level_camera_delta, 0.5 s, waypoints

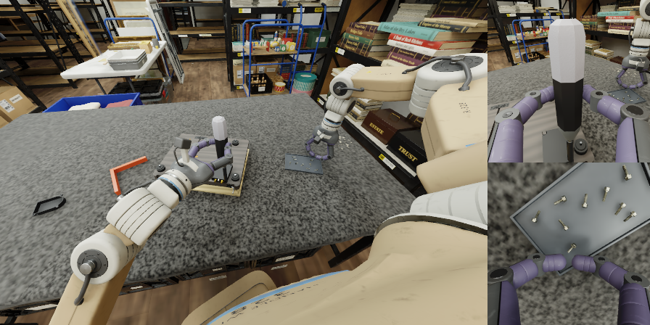R 297 475 490, -7 100 -4, -67 -1 74, 5, tips 0 -11 130, 0 11 130. L -61 273 331, 43 12 89, 90 -1 -44, 25, tips 0 21 145, 0 -21 146. Base. Head -29 46. Camera 1256, 0 72 70, 100 0 0

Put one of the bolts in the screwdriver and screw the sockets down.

R500500500t500500500i500499500 L500504499499500500485t500471486i500544474
